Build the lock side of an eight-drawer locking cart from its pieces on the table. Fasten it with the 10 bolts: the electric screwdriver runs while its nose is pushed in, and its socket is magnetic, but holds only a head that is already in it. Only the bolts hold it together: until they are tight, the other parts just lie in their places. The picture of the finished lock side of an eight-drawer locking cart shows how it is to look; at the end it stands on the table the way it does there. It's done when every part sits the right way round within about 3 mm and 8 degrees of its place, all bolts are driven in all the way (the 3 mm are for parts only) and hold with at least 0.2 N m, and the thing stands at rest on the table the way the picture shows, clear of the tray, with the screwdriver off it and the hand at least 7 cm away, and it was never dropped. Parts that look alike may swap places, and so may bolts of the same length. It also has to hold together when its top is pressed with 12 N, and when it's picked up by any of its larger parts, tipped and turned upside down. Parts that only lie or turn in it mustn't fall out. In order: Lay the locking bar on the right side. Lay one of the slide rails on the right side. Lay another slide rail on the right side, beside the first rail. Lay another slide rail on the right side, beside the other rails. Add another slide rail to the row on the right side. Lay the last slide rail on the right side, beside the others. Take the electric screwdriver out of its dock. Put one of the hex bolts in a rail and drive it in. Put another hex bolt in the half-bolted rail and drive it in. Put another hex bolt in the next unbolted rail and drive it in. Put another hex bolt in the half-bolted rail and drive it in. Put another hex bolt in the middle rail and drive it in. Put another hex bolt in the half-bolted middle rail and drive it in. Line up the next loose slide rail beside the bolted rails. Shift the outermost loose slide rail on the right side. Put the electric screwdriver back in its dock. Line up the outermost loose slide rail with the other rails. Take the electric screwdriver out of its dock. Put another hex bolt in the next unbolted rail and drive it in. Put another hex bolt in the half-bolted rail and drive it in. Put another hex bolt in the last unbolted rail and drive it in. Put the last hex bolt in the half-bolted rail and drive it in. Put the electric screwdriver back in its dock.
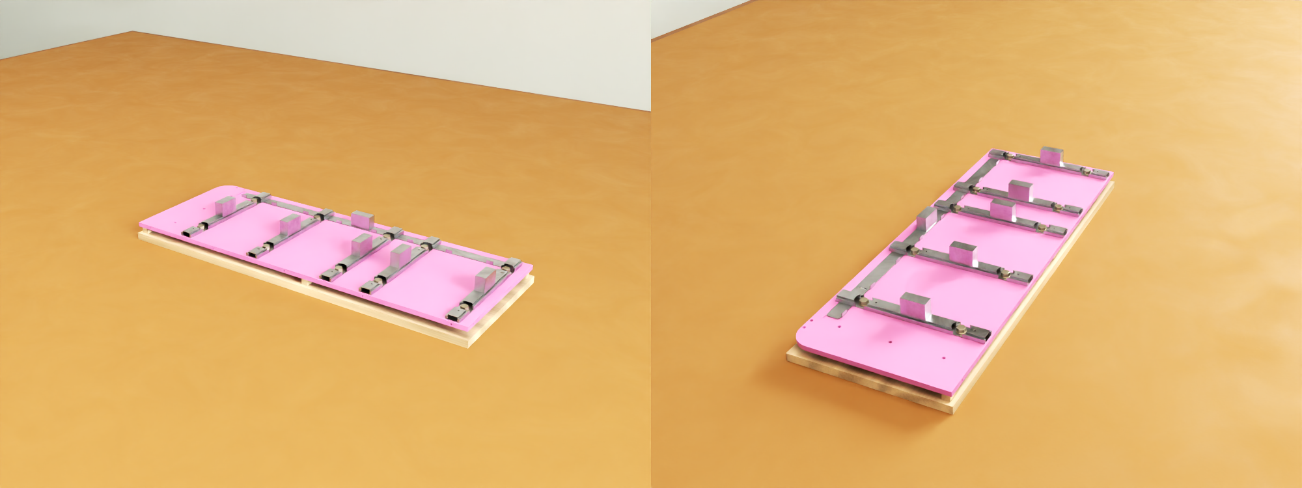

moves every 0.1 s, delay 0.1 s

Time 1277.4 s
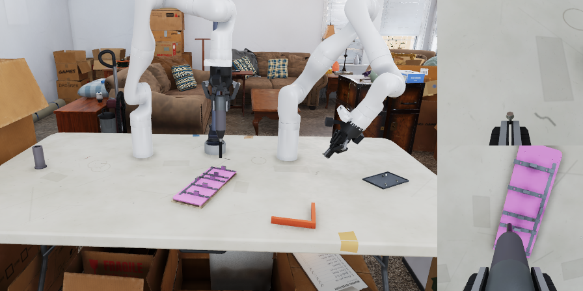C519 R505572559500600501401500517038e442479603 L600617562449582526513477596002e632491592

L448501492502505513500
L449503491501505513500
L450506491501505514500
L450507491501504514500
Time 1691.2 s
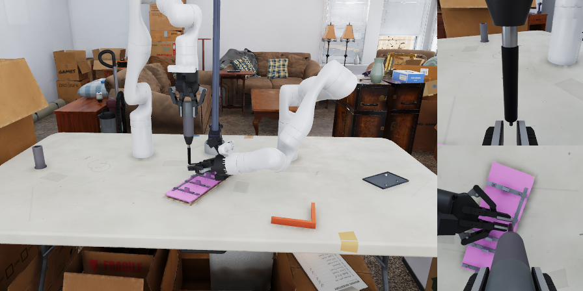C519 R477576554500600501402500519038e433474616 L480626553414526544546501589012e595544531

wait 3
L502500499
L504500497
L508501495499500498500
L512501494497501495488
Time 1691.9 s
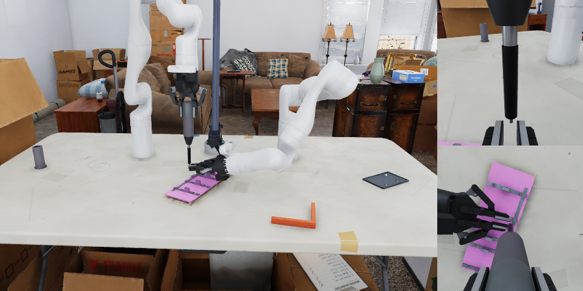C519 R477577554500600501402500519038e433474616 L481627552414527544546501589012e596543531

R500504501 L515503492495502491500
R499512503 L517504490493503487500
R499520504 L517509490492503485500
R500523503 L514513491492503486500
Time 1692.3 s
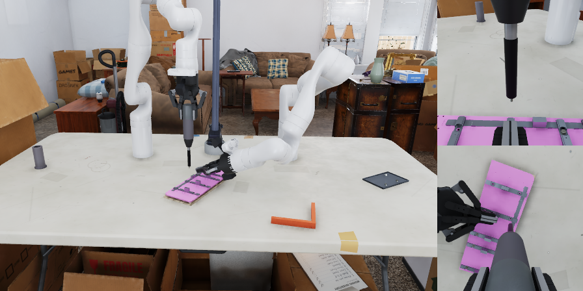C519 R477582555500600501402500519038e434474615 L488628548422545543549501587000e591529536

R500522502 L509516494494502490500
R500518501 L503513497497501495500
R500510500 L500512499
L499510500
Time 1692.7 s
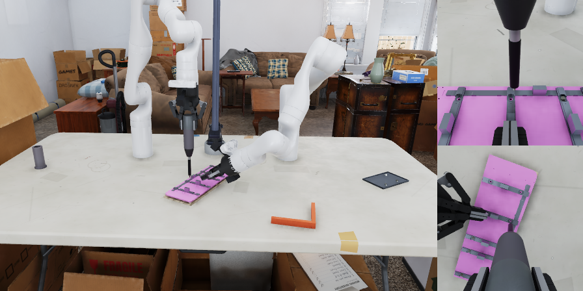C519 R477589556500600501402500519038e435475613 L490634546427554542550501586000e587526538

R500499500 L500507500
hold
hold
hold
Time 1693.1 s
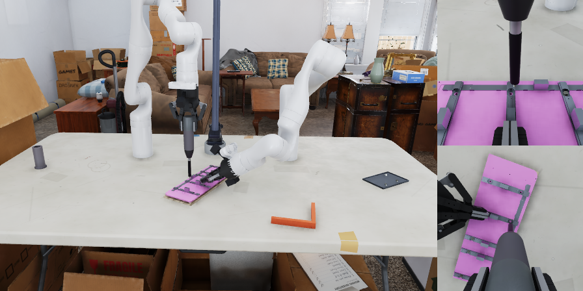C519 R477590556500600501402500519038e436475613 L490636546427554542550501586000e586528536

hold
hold
hold
hold
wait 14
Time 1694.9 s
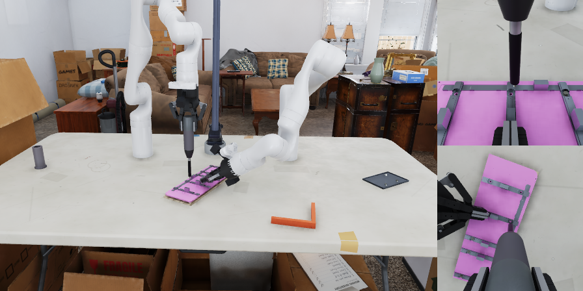C519 R477590556500600501402500519038e436475613 L490636546427554542550501586000e586528536

hold
hold
hold
hold
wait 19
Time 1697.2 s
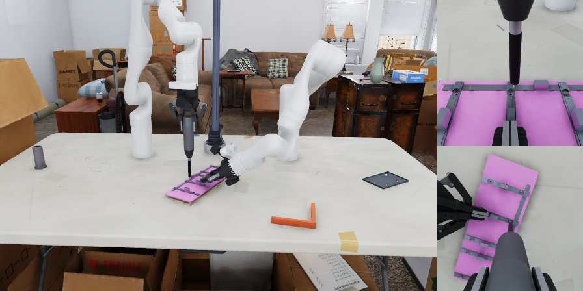C519 R477590556500600501402500519038e436475613 L490636546427554542550501586000e586528536

hold
hold
hold
hold
hold
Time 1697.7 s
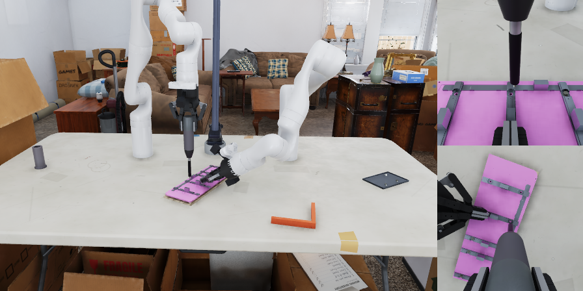C519 R477590556500600501402500519038e436475613 L490636546427554542550501586000e586528536

hold
hold
hold
hold
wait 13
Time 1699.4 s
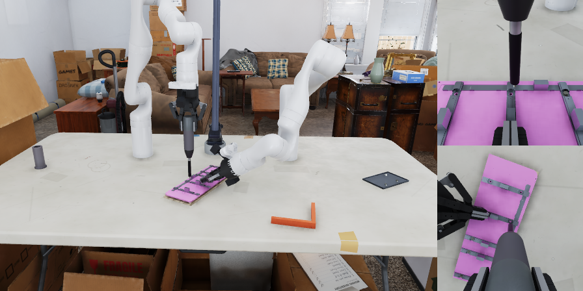C519 R477590556500600501402500519038e436475613 L490636546427554542550501586000e586528536

hold
hold
hold
hold
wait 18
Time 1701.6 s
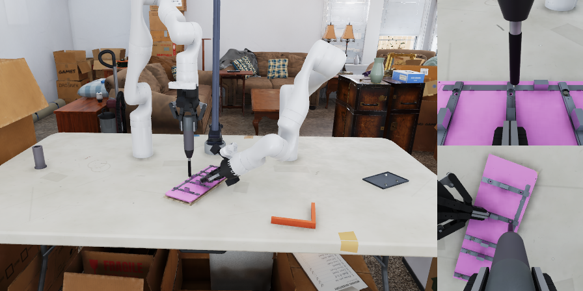C519 R477590556500600501402500519038e436475613 L490636546427554542550501586000e586528536

hold
hold
hold
hold
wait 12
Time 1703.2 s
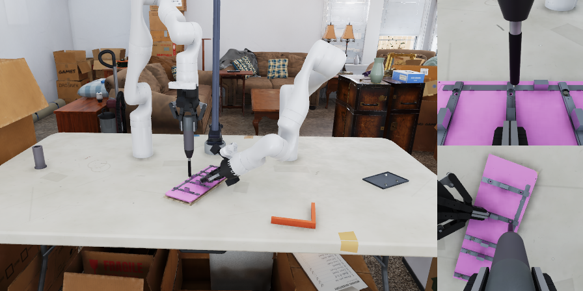C519 R477590556500600501402500519038e436475613 L490636546427554542550501586000e586528536

hold
hold
hold
hold
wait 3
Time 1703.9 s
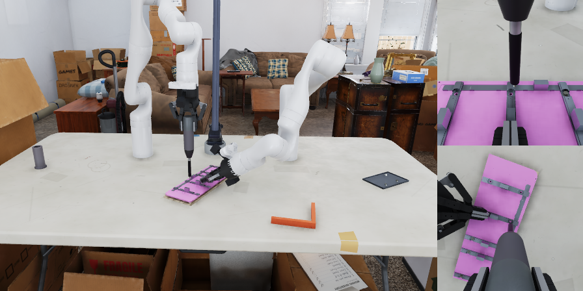C519 R477590556500600501402500519038e436475613 L490636546427554542550501586000e586528536

hold
L500501500
L500503500
L501505499
L501505499
L501504499
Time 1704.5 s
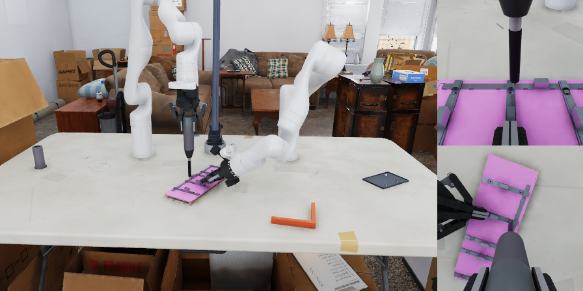C519 R477590556500600501402500519038e436475613 L491638546427554542550501586000e587530536

L501504499
L502505499
L502506499
hold
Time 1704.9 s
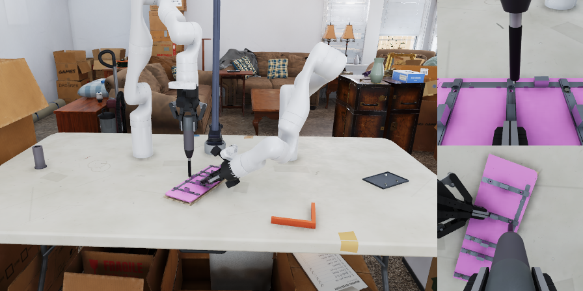C519 R477590556500600501402500519038e436475613 L491638546427553542550501586000e587530535

L502507499
hold
hold
L502508499
hold
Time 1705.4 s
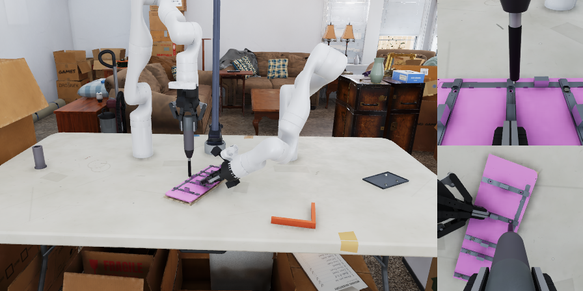C519 R477590556500600501402500519038e436475613 L491638546427553542551501586000e587531535

hold
hold
hold
Le523516495
hold
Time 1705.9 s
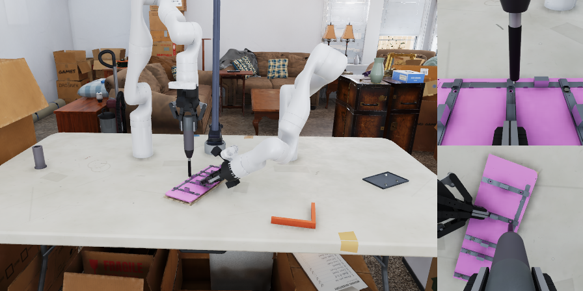C519 R477590556500600501402500519038e436475613 L491638546427553543551501586000e587531535

hold
hold
hold
hold
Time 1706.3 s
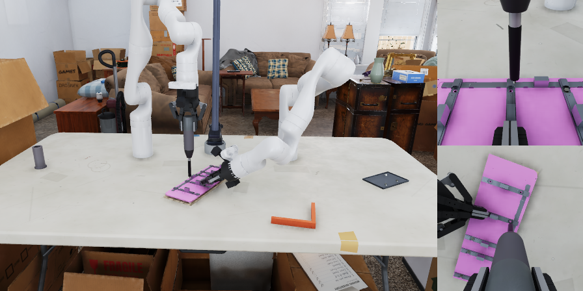C519 R477590556500600501402500519038e436475613 L491638546427553543551501586000e593534534

hold
hold
hold
hold
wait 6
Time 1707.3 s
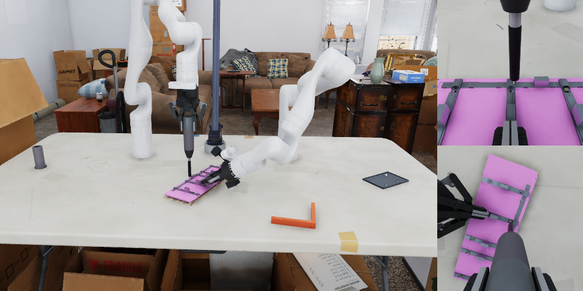C519 R477590556500600501402500519038e436475613 L491638546427553543551501586000e593534534

hold
hold
hold
hold
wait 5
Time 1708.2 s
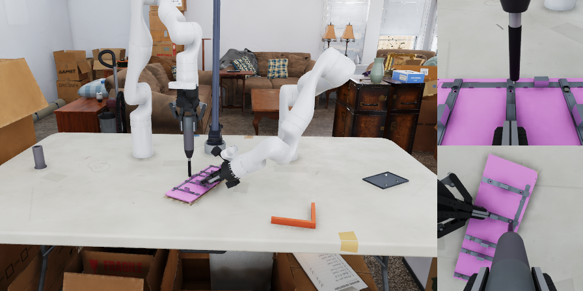C519 R477590556500600501402500519038e436475613 L491638546427553542551501586000e593534534

hold
hold
hold
hold
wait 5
